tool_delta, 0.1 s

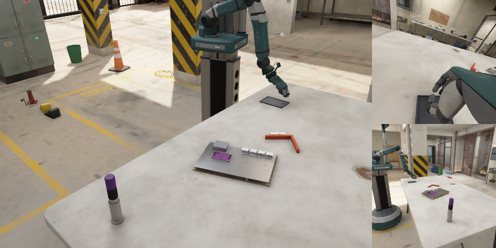R 550 766 1708, 35 93 12, 32 0 -95, 2, tips 17 35 106, 18 59 108, 6 44 74. Base. Camera 815, -2 48 88, 100 4 0

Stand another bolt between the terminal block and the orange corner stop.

R488498504500498499499t500500499i500500500m500500500 B500500500
